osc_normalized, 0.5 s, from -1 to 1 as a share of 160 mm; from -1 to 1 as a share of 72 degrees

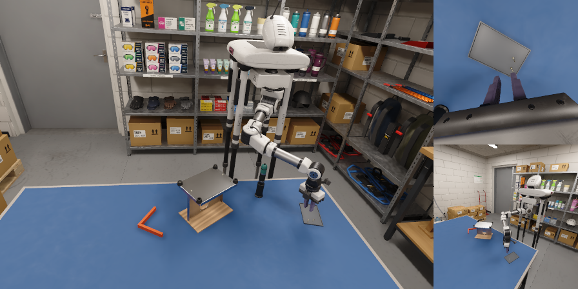R 800 75 842, 1 11 -99, 90 42 5, 22. Base. Camera 1638 -561 1700, -85 15 -50, 14 99 7

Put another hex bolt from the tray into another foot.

[0.039, 0.221, -0.269, 0.002, 0.041, 0.150, 0.59, 0.000, 0.000, 0.000]
